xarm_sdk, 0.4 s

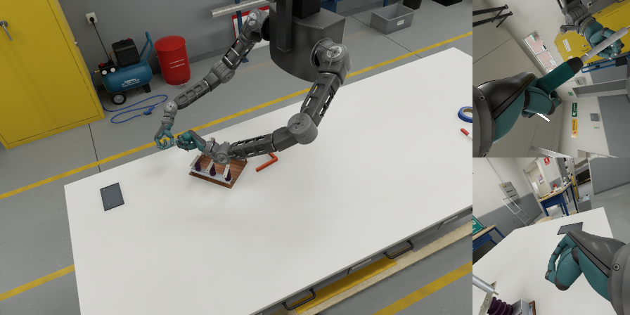R 686 -194 122, 9 83 -55, 99 -12 -2, 0, tips 18 39 106, 19 51 108, 6 43 70, -10 40 62. L 709 -22 295, 94 -34 0, 30 83 -47, 0, tips 36 -63 103, 20 -36 70, 6 -35 69, -9 -32 63. Base. Camera 1086 1089 1340, -37 -60 -71, -80 59 -8
right.set_servo_cartesian([686.1, -194.0, 121.9, -177.4, -56.8, 80.8])
right.set_gripper_position(0)
right.move_thumb(18.0, 39.5, 105.8)
right.move_index(19.2, 50.7, 108.0)
right.move_middle(6.2, 43.4, 69.7)
right.move_ring(-9.7, 40.5, 61.7)
left.set_servo_cartesian([708.6, -22.3, 295.2, -90.1, 61.7, -109.8])
left.set_gripper_position(0)
left.move_thumb(35.7, -63.3, 103.0)
left.move_index(19.6, -35.9, 69.6)
left.move_middle(5.6, -34.9, 68.9)
left.move_ring(-9.2, -32.2, 63.0)
base.move(0.0, 0.0, 0.0)

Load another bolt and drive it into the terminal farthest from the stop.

right.set_servo_cartesian([686.6, -194.0, 122.1, -177.5, -56.8, 80.8])
right.set_gripper_position(2)
right.move_thumb(18.1, 40.3, 105.0)
right.move_index(19.3, 49.4, 107.4)
right.move_middle(6.2, 43.6, 70.1)
right.move_ring(-9.8, 40.4, 61.7)
left.set_servo_cartesian([699.0, -28.5, 316.1, -115.5, 74.8, -136.8])
left.move_thumb(34.6, -65.4, 102.0)
left.move_index(20.7, -44.0, 56.8)
left.move_middle(5.2, -46.8, 59.8)
left.move_ring(-9.8, -40.3, 53.1)
